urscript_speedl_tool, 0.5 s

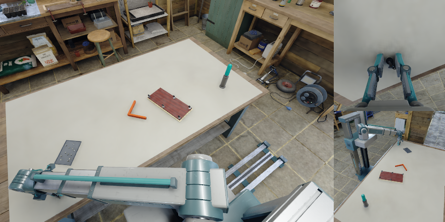R -545 885 164, 1 100 0, 100 -1 3, 24. Base. Camera 902, 0 79 61, 100 0 0

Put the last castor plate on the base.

speedl(in_tool([-0.004, 0.002, -0.034, 0.02, -0.55, 0.03]), a=5)
rq_move(180)
set_base([0.000, 0.000, 0.000])
